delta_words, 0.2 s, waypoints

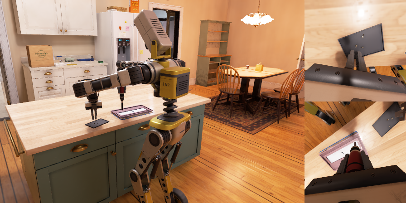R -224 409 1547, 0 100 0, -94 0 -35, 35. L -403 564 1392, 0 100 0, 92 0 39, 8. Base. Camera 620, 1 30 95, 100 -2 0

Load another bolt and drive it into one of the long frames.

R down 10 close 35 L down 10 open 1 B500500499
